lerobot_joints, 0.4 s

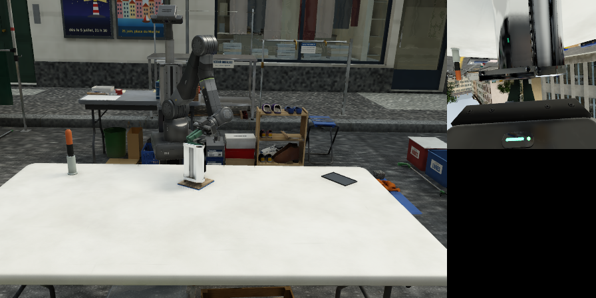R joints -29 41 116 -82 72 -25, 516 1 983, 45 -83 -34, 88 48 0, 6. Torso joints 445. Base. Camera 2295 -314 1518, -92 25 -31, 25 97 2
{"j1.pos": -29.0, "j2.pos": 40.8, "j3.pos": 115.7, "j4.pos": -81.6, "j5.pos": 71.8, "j6.pos": -24.7, "grip.pos": 6, "t1.pos": 445.0, "forward.pos": 0.0, "left.pos": 0.0, "turn_left.pos": 0.0}

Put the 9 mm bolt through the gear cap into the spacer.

{"j1.pos": -29.4, "j2.pos": 40.9, "j3.pos": 115.1, "j4.pos": -80.9, "j5.pos": 72.0, "j6.pos": -25.4, "grip.pos": 0, "t1.pos": 444.9, "forward.pos": 0.0, "left.pos": 0.0, "turn_left.pos": 0.0}
